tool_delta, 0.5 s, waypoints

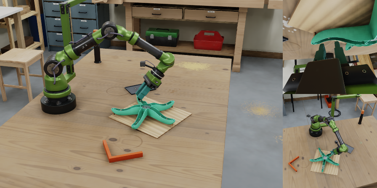R -12 749 1538, -63 76 -16, 25 0 -97, 26. Camera 809, 0 44 90, 100 1 0

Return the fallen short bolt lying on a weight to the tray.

R506501507502506498484
